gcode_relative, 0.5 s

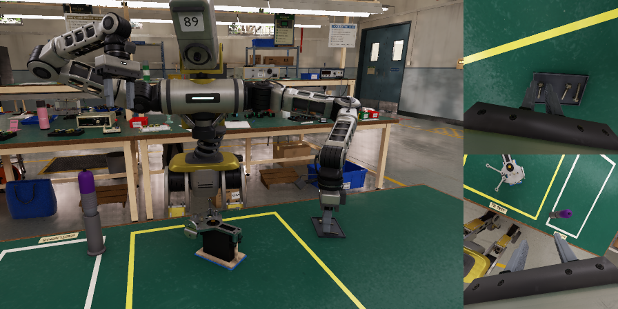R 307 -230 1138, 24 1 -97, 72 -67 18, 52. L 424 339 790, 0 0 -100, -95 33 0, 18. Base. Camera 1174 -16 1234, -95 10 -28, 11 99 -1

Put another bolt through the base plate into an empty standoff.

T2 G91 G1 X0.2 Y-0.5 Z-7.1 A0.0 B0.0 C0.5 S17.6
